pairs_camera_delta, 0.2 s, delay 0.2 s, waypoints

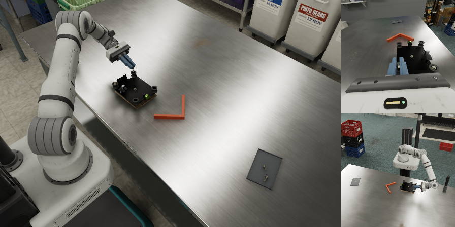R -183 -226 1299, 69 71 -15, -68 56 -48, 8. Base. Camera 923, -1 -66 -75

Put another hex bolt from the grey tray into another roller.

position x=+0 y=+5 z=+7 rotation rx=+0.0 ry=-0.1 rz=+0.2 grip=-8 | base forward=+0 left=+0 turn_left=+0.0
